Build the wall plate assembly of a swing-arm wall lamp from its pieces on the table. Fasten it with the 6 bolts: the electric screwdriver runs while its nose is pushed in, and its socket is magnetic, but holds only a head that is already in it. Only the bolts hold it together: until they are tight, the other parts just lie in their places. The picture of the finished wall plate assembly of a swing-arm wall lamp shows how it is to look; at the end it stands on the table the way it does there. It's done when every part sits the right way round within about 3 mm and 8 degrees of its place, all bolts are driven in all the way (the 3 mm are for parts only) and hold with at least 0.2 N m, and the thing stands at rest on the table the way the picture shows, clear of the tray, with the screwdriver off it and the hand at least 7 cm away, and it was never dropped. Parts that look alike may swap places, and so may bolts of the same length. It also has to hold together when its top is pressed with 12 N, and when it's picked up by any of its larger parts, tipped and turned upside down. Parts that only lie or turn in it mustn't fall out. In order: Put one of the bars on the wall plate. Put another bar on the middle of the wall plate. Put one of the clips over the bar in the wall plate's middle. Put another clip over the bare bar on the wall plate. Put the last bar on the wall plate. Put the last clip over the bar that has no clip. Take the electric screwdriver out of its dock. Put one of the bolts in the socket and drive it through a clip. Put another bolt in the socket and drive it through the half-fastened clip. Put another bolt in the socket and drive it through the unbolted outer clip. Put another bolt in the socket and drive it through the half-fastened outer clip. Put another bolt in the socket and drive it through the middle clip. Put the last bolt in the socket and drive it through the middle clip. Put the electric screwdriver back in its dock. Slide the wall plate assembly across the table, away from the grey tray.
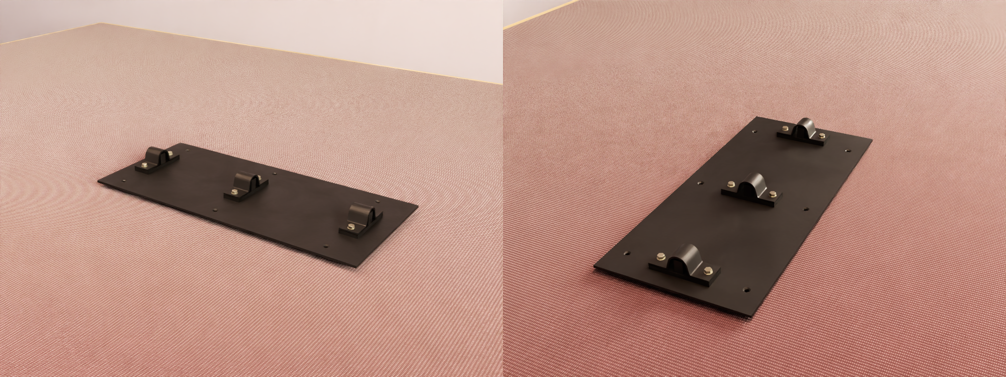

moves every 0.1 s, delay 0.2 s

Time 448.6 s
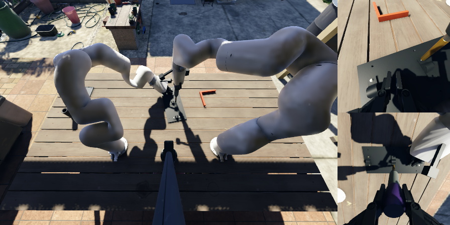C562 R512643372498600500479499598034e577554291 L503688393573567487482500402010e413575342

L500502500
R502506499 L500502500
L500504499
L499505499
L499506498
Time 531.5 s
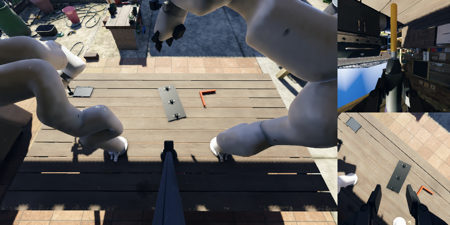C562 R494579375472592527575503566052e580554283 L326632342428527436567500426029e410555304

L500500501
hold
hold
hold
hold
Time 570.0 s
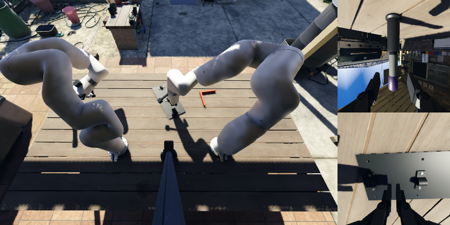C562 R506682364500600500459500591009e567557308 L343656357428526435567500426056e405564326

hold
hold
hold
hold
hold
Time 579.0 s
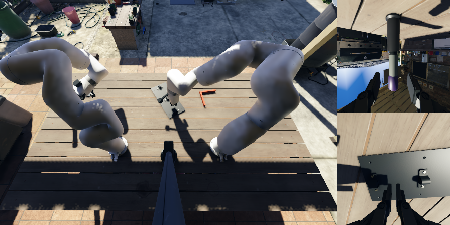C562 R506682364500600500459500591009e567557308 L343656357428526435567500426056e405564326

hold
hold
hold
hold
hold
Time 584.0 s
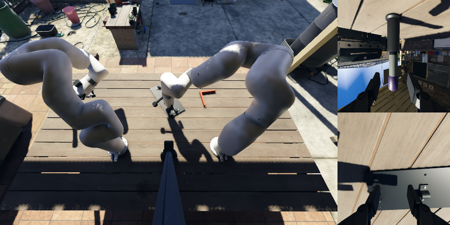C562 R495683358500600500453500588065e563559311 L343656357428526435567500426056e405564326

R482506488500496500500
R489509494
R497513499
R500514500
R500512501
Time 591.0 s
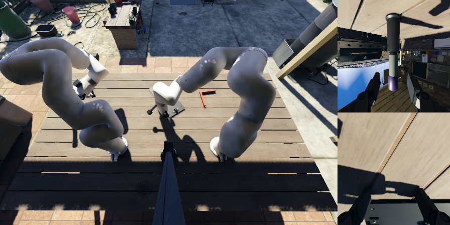C562 R487694353500600500446500584089e556564316 L343656357428526435567500426056e405564326

R510500504500495500500
R515500507500495500500
R518500509500495500500
R518500509500494500500
R519500510500494499500
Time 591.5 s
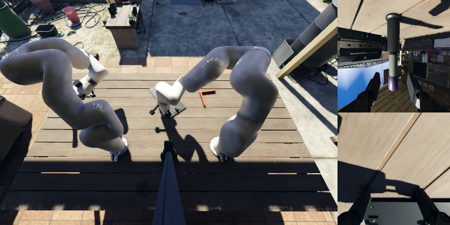C562 R492694354500600500439500580088e558563316 L343656357428526435567500426056e405564326

R519500510500495499500
R518500511500495499500
R518500512500496499500
R518500513501496500500
R519500514501496500500
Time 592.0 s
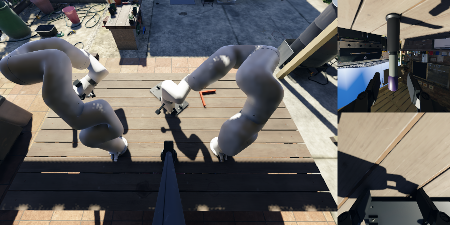C562 R500694357500600499429500571089e562561316 L343656357428526435567500426056e405564326

R518500514500497499500
R517500513500498499500
R516500513500499500500
R513501511500499500500
R510501509
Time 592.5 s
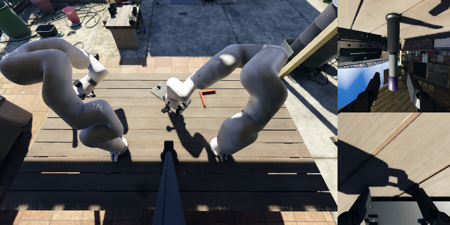C562 R507694362499600499421500562089e565560316 L343656357428526435567500426056e405564326

R507501507500502499500
hold
hold
hold
R503500503
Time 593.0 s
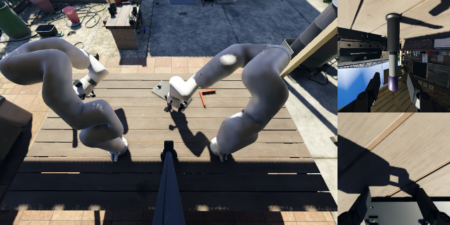C562 R509694363500600499420500560089e565560316 L343656357428526435567500426056e405564326

hold
hold
hold
hold
hold
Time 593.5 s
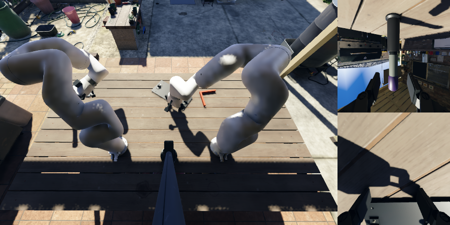C562 R510694363500600499420501560088e565560316 L343656357428526435567500426056e405564326

hold
hold
hold
hold
R500499502501501500500
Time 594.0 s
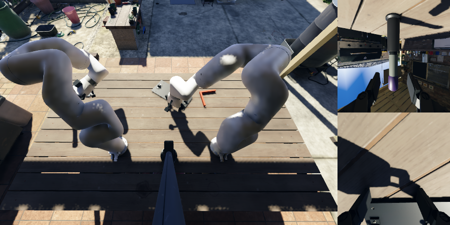C562 R510694364500600499421501561088e565561316 L343656357428526435567500426056e405564326

hold
R500499502
hold
hold
hold
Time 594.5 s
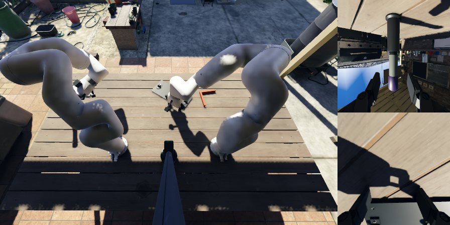C562 R510694364500600500421501561088e565560316 L343656357428526435567500426056e405564326

hold
hold
hold
hold
hold
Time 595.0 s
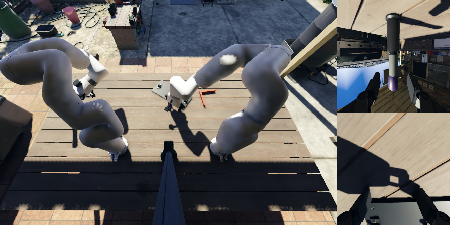C562 R510694364500600500421500561088e565560316 L343656357428526435567500426056e405564326

hold
hold
hold
hold
hold
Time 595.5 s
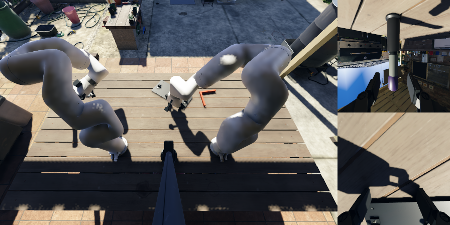C562 R510694364500600500421500561088e565560316 L343656357428526435567500426056e405564326

hold
hold
hold
hold
hold
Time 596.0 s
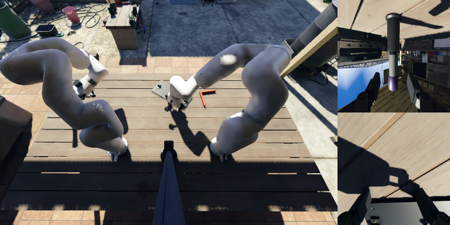C562 R510694364500600500421500561089e565560316 L343656357428526435567500426056e405564326

hold
hold
hold
hold
hold
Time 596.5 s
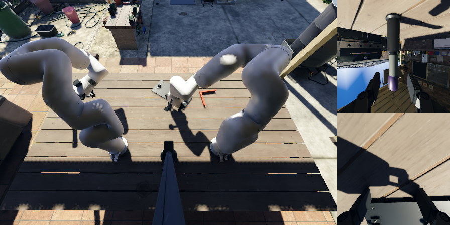C562 R510694364500600500421500561089e565560316 L343656357428526435567500426056e405564326

hold
hold
hold
hold
hold
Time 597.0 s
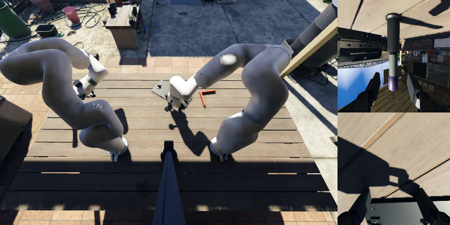C562 R510694364500600500421500561089e565560316 L343656357428526435567500426056e405564326

hold
hold
hold
hold
hold
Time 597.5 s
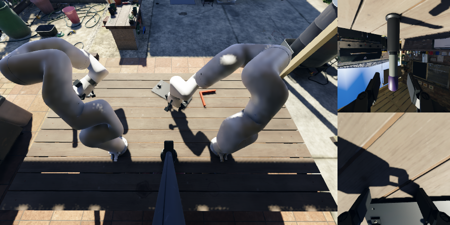C562 R510694364500600500421500561089e565560316 L343656357428526435567500426056e405564326

hold
hold
hold
R499500500500499500500
R497500500500497500500
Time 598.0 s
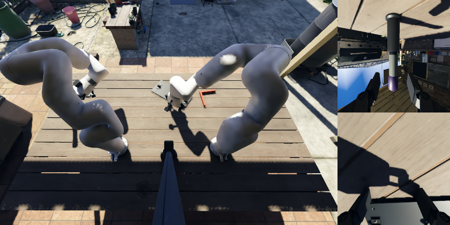C562 R510694364500600500421500562089e565560316 L343656357428526435567500426056e405564326

R495501501500496500500
R494501503500496500500
R492500505
R492499506
R494499505
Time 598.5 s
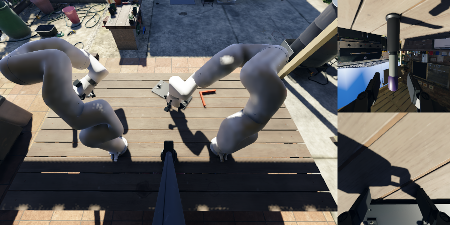C562 R508695365500600500418500557089e564561318 L343656357428526435567500426056e405564326

R497500505
R499500504
R503500504500499500500
R505500506500498500500
R507500507500497500500
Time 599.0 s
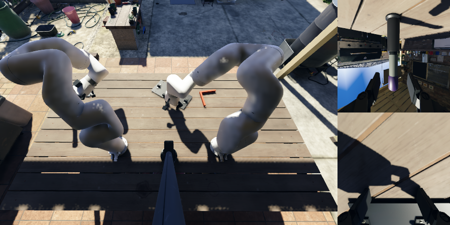C562 R506694368500600500418500557089e564562320 L343656357428526435567500426056e405564326

R511500510500495500500
R514500514501494500500
R514499515501494500500
R515499517500495500500
R515500517500495500500
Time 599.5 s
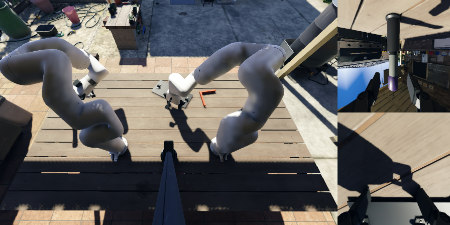C562 R510694371501600499412501548089e566562320 L343656357428526435567500426056e405564326

R514500517501496500500
R514500518501497500500
R515499519501497500500
R515499519501497500500
R513499519501497500500
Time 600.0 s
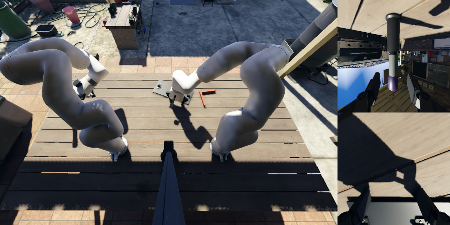C562 R515695376500600499407501538089e568563322 L343656357428526435567500426056e405564326

R512499519501497500500
R512500519501498500500
R511500519501498500500
R510499517501500500500
R508499515501502500500
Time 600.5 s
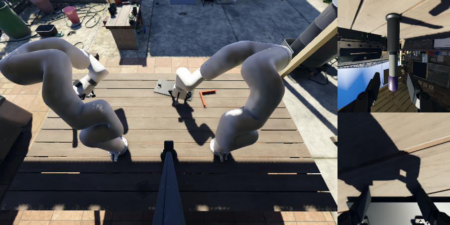C562 R520695382500600499404500527089e570563325 L343656357428526435567500426056e405564326

hold
R504499508501503499500
hold
hold
R502499504
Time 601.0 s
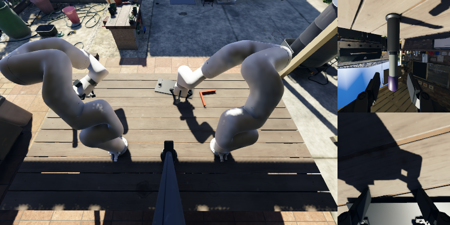C562 R522695385500600499403500525089e570564326 L343656357428526435567500426056e405564326

hold
hold
hold
hold
hold
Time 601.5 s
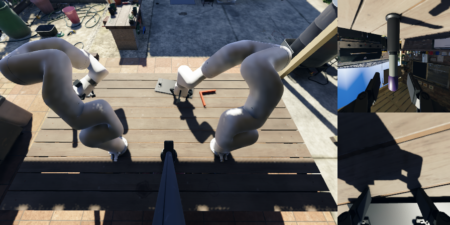C562 R522695385501600500403501526088e570564326 L343656357428526435567500426056e405564326

hold
hold
hold
hold
hold
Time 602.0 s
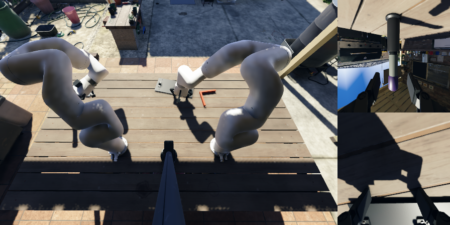C562 R522695386501600500403501526088e570564326 L343656357428526435567500426056e405564326

hold
hold
hold
hold
hold
